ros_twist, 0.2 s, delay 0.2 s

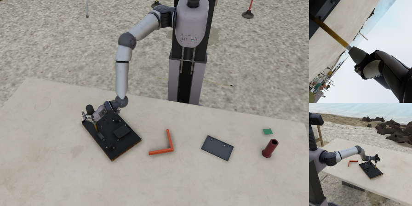R 606 -455 165, -1 -98 -21, 100 -2 2, 0, tips 13 36 101, 17 41 103, 4 38 102, -10 37 101. Base. Camera 1264 56 1125, -64 -14 -76, -20 98 -1

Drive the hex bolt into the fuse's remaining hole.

twist: {linear: {x: 0.000, y: 0.000, z: -0.006}, angular: {x: 0.00, y: 0.00, z: 0.00}}
gripper: {position: 0.000}
thumb: {thumb_x: 0.000, thumb_y: 0.000, thumb_z: 0.000}
index: {index_x: 0.000, index_y: 0.000, index_z: 0.000}
middle: {middle_x: 0.000, middle_y: 0.000, middle_z: 0.000}
ring: {ring_x: 0.000, ring_y: 0.000, ring_z: 0.000}
cmd_vel: {linear: {x: 0.000, y: 0.000}, angular: {z: 0.00}}
